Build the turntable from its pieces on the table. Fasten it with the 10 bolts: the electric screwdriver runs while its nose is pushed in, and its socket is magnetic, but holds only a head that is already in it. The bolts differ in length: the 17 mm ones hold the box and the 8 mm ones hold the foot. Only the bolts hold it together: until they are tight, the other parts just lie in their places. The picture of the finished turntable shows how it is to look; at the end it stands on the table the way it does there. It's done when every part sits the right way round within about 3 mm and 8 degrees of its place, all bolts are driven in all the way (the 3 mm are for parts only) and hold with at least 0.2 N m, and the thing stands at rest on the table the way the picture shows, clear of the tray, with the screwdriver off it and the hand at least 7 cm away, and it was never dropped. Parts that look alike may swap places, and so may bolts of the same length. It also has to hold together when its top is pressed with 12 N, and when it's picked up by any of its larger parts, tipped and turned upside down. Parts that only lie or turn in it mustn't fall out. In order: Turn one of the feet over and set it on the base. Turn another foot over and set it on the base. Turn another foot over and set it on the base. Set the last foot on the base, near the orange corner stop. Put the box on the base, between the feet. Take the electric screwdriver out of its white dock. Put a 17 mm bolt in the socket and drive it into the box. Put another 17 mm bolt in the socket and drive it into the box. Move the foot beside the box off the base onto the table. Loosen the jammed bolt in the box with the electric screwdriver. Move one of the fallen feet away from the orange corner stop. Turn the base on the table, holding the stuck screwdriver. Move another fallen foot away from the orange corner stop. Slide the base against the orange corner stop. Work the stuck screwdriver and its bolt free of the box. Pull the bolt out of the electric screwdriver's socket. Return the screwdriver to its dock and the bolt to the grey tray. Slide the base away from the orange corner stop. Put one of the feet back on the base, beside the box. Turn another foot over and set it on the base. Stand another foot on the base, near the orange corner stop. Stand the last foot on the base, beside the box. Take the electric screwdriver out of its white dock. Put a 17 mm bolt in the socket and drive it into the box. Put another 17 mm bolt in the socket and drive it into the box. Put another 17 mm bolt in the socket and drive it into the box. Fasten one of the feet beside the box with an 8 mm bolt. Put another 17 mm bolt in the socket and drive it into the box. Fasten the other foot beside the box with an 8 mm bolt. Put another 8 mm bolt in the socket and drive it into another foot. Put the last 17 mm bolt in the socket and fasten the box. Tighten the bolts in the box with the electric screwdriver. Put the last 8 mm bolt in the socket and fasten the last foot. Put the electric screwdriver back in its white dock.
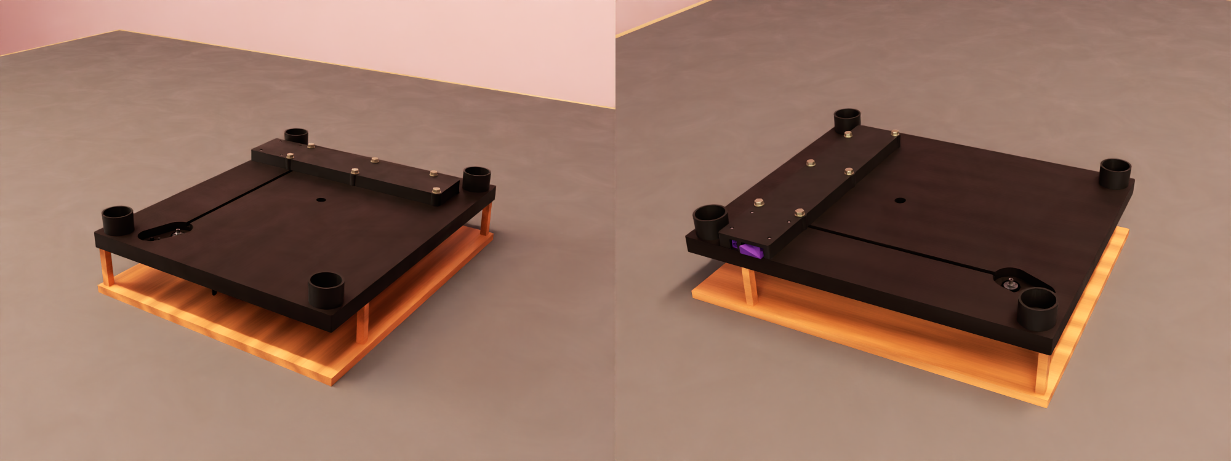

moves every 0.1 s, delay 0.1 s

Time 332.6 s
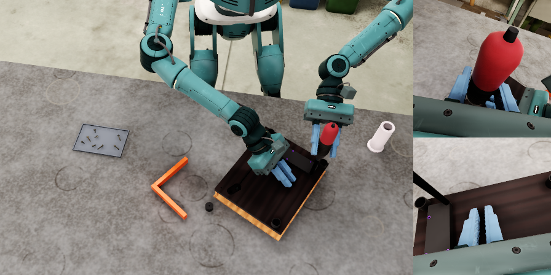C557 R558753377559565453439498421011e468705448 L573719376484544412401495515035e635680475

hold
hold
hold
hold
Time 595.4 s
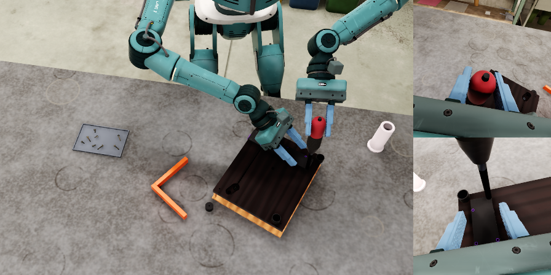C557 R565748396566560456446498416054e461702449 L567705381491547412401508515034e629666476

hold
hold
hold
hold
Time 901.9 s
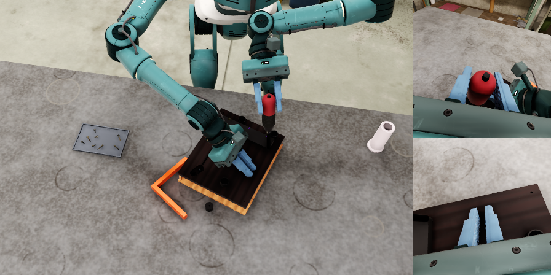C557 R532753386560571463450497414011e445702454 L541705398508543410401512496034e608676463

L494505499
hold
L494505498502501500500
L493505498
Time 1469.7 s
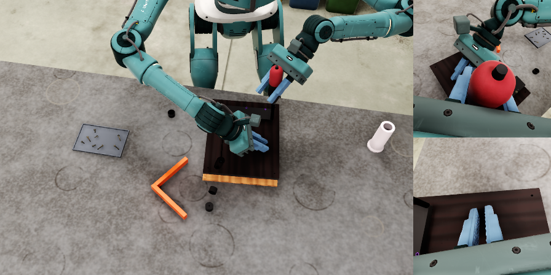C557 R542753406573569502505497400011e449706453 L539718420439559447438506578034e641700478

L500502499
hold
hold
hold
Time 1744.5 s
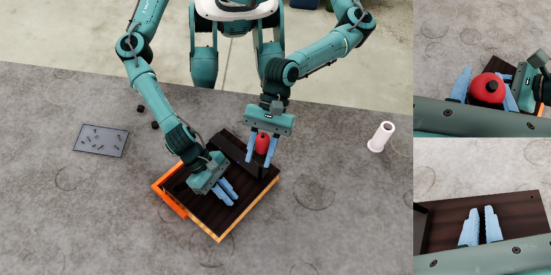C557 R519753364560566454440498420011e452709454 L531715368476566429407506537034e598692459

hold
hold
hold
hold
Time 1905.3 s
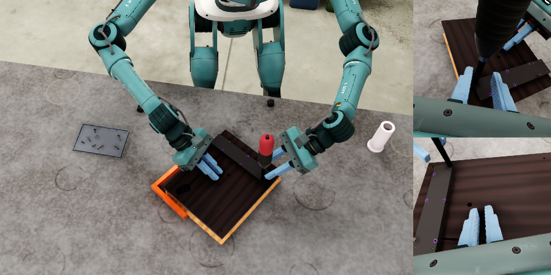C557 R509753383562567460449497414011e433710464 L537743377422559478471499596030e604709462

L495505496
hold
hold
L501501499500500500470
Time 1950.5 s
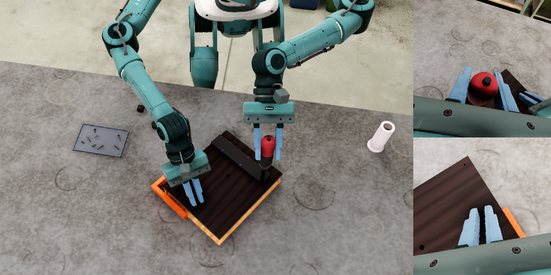C557 R496753363525581446410498456011e444702455 L538709367499561421400504505034e595681459

hold
hold
hold
L504501497
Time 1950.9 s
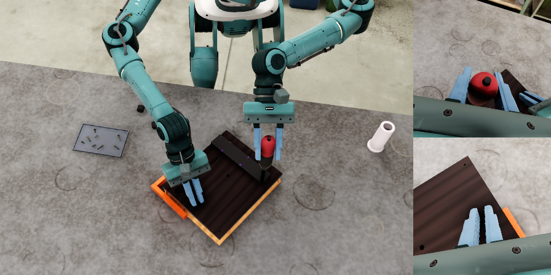C557 R496753363525581446410498456011e444702455 L538709367499561421400504504034e594681459

R498524500 L505501497500499501500
L506501498500499502500
R497525500 L508501498
L509501498500499503500
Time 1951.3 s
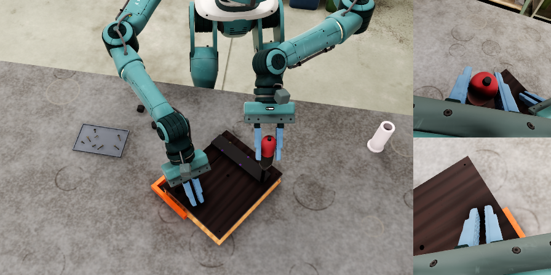C557 R496753363525581446410498456011e444702455 L538709367499561421400503505034e595681459

L509501498500499503500
hold
hold
hold
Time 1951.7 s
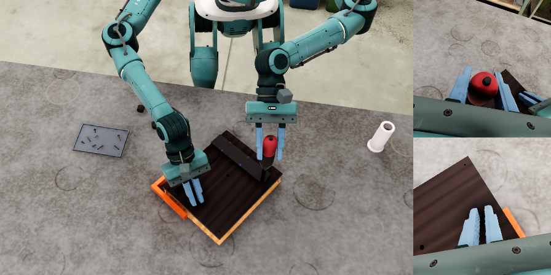C557 R496753363525580446410498456011e444702455 L538709367497561421400502505034e596681459

hold
hold
hold
hold
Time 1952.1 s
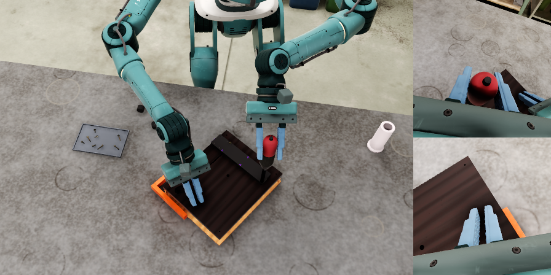C557 R496753363525580446410498456011e444702455 L538709367497561421400502505034e596681459

hold
hold
hold
hold
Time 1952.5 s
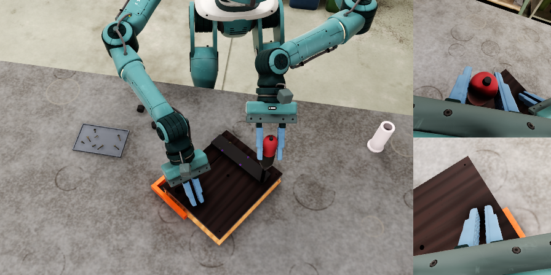C557 R496753363525580446410498456011e444702455 L539709367497561421400502505034e596681459

hold
hold
hold
hold
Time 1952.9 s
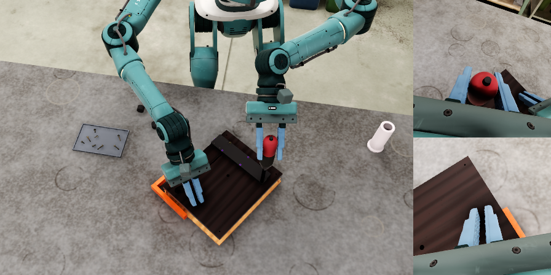C557 R496753363525580446410498456011e444702455 L539709367497561421400502505034e596681459

hold
hold
hold
hold
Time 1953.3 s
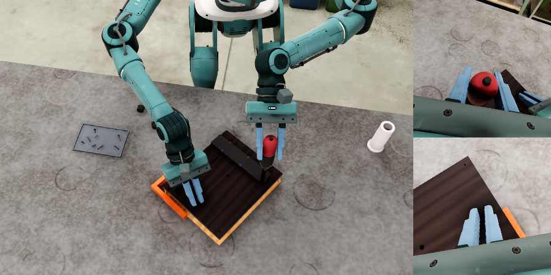C557 R496753363525580446410498456011e444702455 L538709367497561421400502505034e596681459

hold
L508502497
R497526500 L510502497501499502500
L512502497
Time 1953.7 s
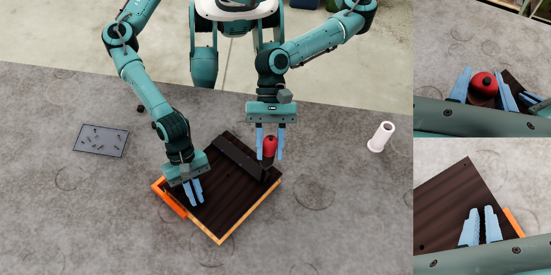C557 R496753363525580446410498456011e444702455 L538709367497561421400502505034e596682459

L513502497501498503500
L513503497
hold
hold
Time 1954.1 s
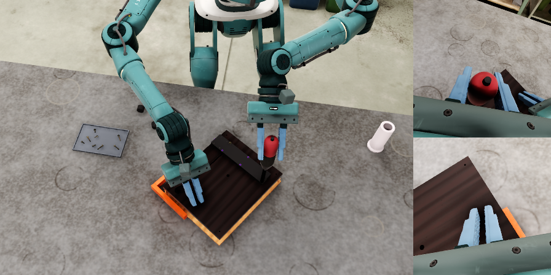C557 R496753363525580446410498455011e444702455 L539709367496561421400501505034e597682459

hold
hold
hold
hold
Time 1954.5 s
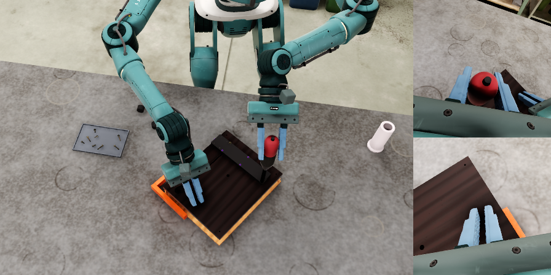C557 R497753363525580446410498455011e444702455 L539709367496561421400500505034e598682459

hold
hold
hold
hold
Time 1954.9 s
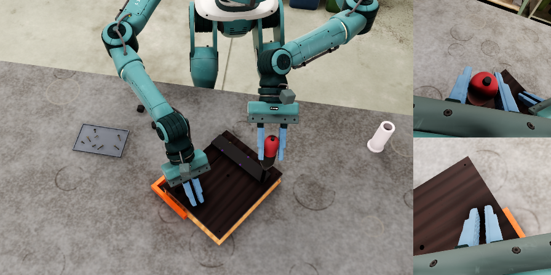C557 R497753363525580446410498455011e444702455 L539709367496561421400500505034e598682459

hold
hold
hold
hold
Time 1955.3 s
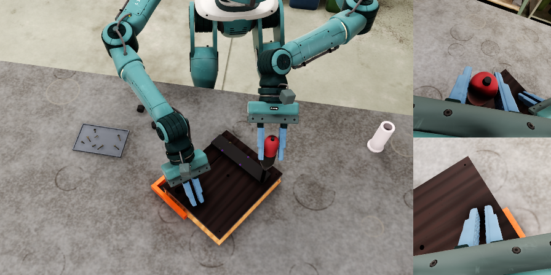C557 R497753363525580446410498455011e444702455 L539709367496561421400500505034e597682459

hold
hold
hold
hold
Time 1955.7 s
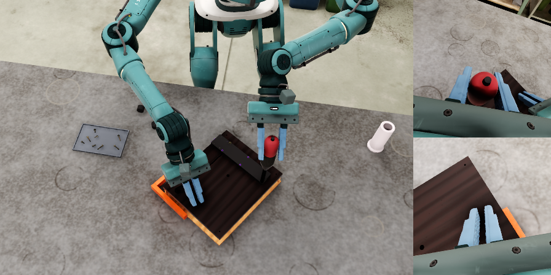C557 R497753363525580446410498455011e444702455 L539709367496561421400500505034e597682459

hold
hold
hold
hold
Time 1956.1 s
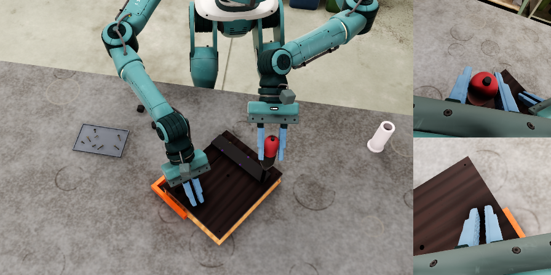C557 R497753363525580446410498455011e444702455 L539709367496561421400500505034e597682459

hold
hold
hold
hold
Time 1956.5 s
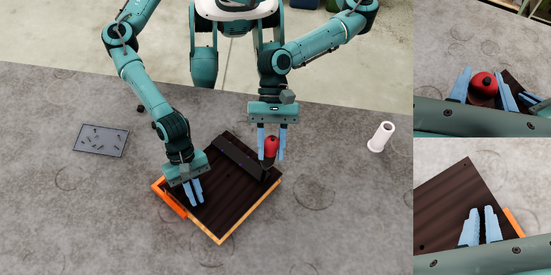C557 R497753363525580446410498455011e444702455 L539709367496561421400500505034e597682459

hold
hold
hold
hold
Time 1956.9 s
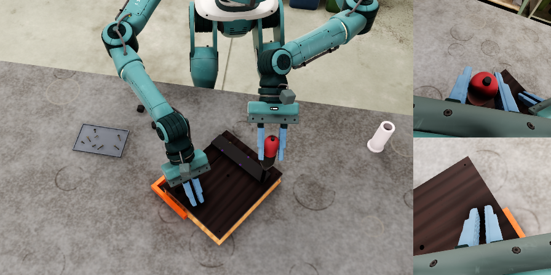C557 R497753363525580446410498455011e444702455 L539709367496561421400500505034e597682459

hold
hold
hold
hold
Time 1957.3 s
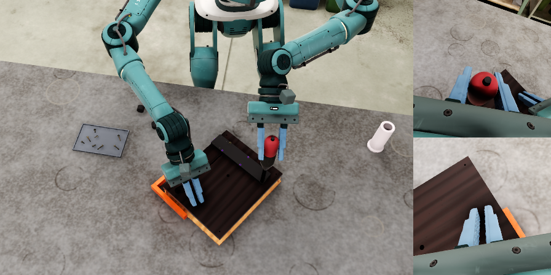C557 R497753363525580446410498455011e444702455 L539709367496561421400500505034e597682459

hold
hold
hold
hold
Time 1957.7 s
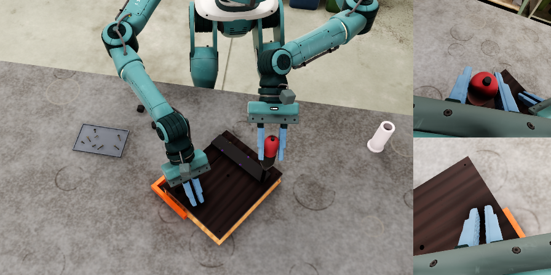C557 R497753363525580446411498455011e444702455 L539709367496561421400500505034e597682459

hold
hold
hold
hold
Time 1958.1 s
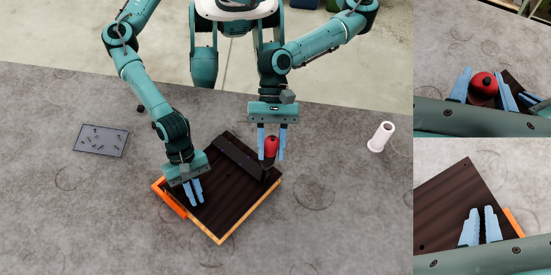C557 R497753363525580446411498455011e444702455 L539709367496561421400500505034e598682459

hold
hold
hold
hold
